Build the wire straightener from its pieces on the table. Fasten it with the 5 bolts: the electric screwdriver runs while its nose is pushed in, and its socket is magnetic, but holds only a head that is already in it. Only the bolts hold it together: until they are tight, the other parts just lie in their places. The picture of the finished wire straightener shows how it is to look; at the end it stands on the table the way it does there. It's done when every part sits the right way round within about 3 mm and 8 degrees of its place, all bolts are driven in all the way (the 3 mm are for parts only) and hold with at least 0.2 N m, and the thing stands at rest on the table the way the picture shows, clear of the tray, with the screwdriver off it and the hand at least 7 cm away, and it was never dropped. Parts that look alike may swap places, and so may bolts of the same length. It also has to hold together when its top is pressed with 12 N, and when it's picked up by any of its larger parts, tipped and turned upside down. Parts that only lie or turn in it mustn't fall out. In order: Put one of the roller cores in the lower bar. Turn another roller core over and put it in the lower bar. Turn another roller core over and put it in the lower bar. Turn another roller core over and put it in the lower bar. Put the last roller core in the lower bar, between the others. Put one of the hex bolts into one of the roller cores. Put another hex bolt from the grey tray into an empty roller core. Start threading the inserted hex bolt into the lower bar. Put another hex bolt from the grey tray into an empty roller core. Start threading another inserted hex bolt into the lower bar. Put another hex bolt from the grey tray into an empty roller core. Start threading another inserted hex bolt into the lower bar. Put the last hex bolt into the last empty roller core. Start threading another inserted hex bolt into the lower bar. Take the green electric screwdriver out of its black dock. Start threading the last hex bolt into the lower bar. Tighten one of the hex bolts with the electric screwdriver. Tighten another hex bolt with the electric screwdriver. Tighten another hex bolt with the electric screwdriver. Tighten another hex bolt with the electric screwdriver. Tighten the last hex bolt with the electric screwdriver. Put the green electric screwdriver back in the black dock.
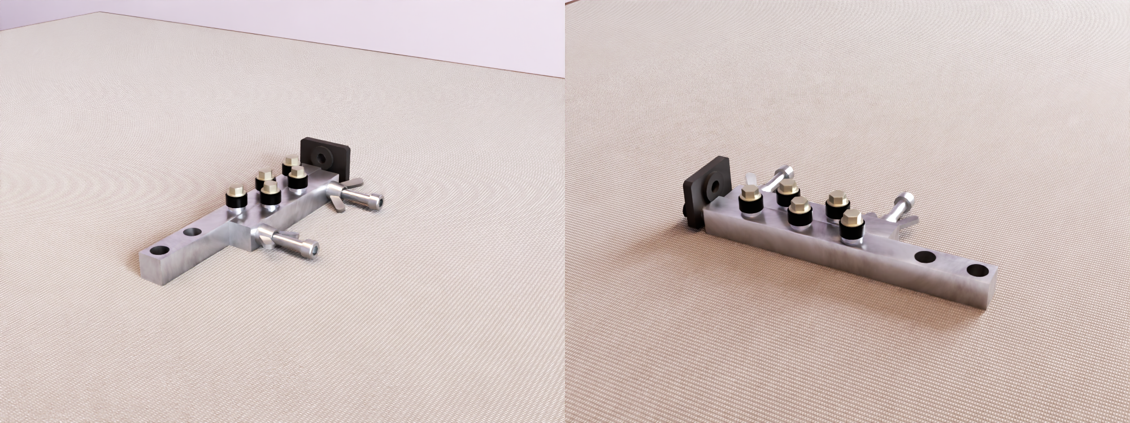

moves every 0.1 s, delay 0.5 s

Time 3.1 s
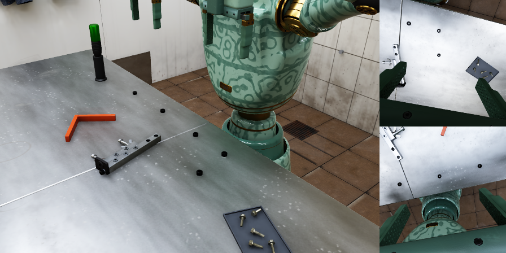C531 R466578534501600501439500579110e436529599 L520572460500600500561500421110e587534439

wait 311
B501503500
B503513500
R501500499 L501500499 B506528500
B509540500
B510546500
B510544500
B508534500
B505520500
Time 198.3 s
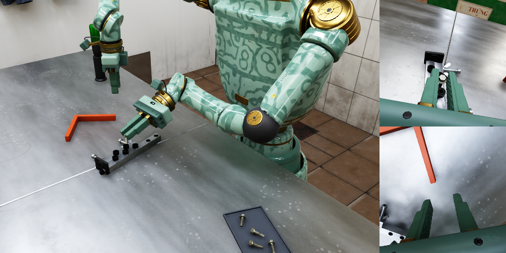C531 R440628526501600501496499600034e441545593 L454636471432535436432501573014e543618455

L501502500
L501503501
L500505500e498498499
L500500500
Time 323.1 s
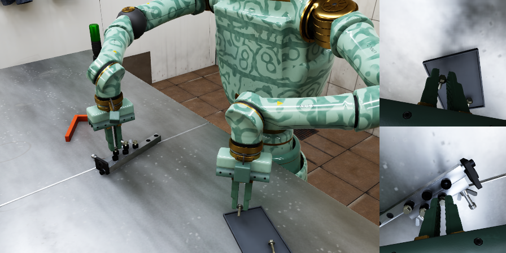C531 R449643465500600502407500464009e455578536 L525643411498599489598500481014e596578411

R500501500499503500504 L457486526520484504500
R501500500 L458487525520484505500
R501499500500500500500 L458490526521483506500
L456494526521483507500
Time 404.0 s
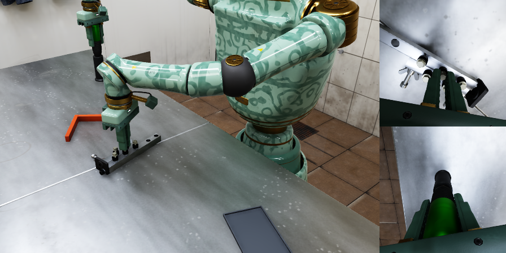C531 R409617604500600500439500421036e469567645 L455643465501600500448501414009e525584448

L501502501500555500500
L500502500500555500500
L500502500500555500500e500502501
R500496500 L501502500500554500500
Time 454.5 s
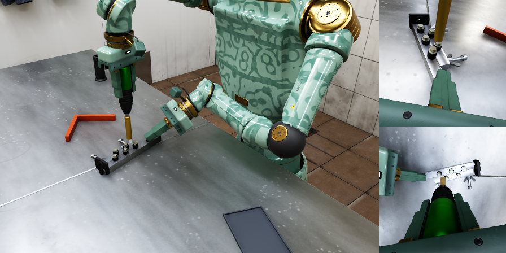C531 R459606473500600501439501421036e450548544 L468646482419549467462500592000e557622444

hold
hold
hold
hold
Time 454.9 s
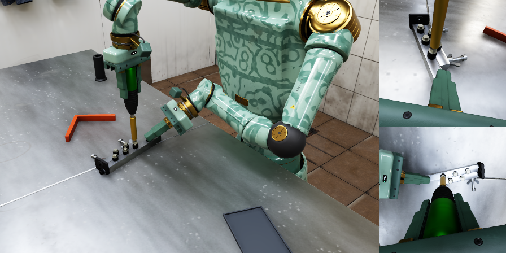C531 R462607473500600501439501420036e450549544 L468646482419549467462500592000e558622444

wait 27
R500501500
R500503499499501500500
R499505499
R499505500
R500507500
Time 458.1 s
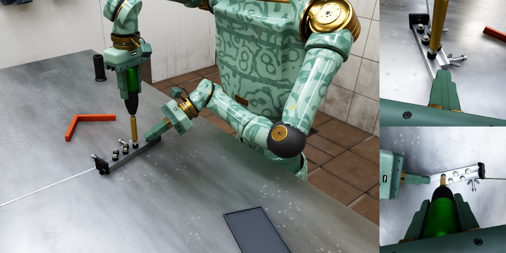C531 R462607473500600501439501420036e450549544 L468646482419549467462500592000e558622444

hold
hold
R499504500
R499505500
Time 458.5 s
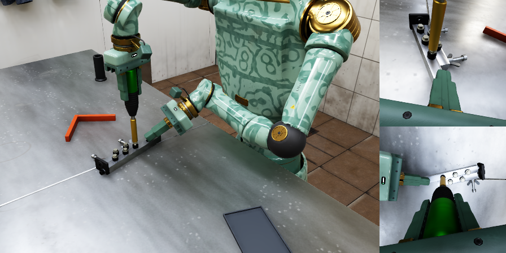C531 R462608473500600501439500421036e450550544 L468646482419549467462500592000e558622444

hold
R500505500
hold
hold
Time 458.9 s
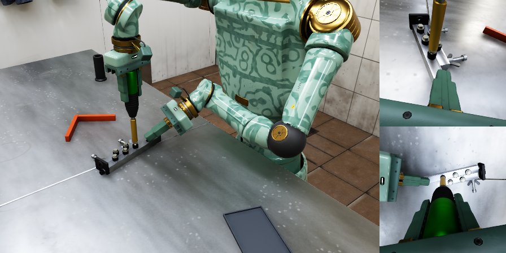C531 R462609473500600501439500421036e450551544 L468646482419548467462500592000e557622444

R500505499
hold
R500505500
hold
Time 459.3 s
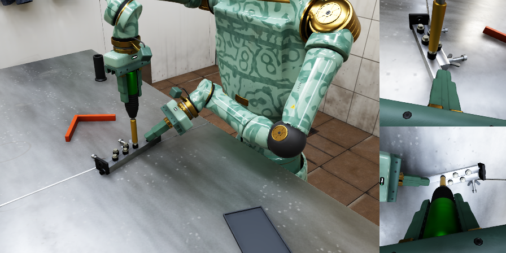C531 R462609473500600500439500421036e450551544 L468646482419548467462500592000e557622444

R499505501
hold
R499505500
R499506500
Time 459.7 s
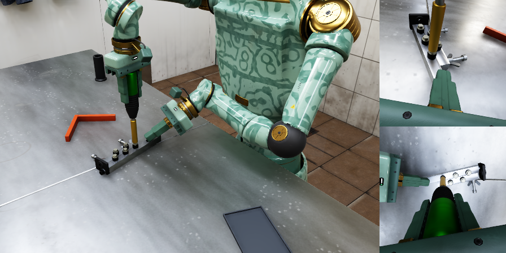C531 R462610473500600501439500421036e450551543 L468646482419548467462500592000e557622444

hold
R499505499
R500505499
hold
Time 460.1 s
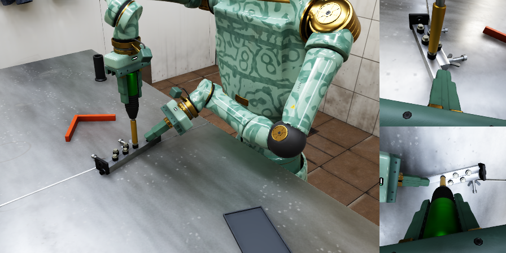C531 R462610473500600500439500421036e450551544 L468646482419548467462500592000e557622444

R500506500
hold
R500503501
R499504501
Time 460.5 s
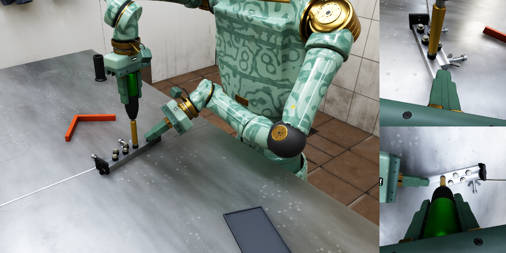C531 R462610473500600501439501421036e450551543 L468646482419548467462500592000e557622444

R499505500
R499505500
R500505500
hold
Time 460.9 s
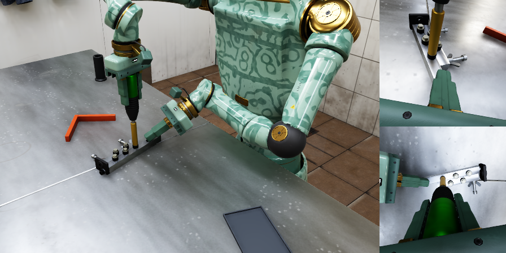C531 R462611473500600501439500421037e449552544 L468646482419549467462500592000e557622444

R500505500
hold
hold
R499506500
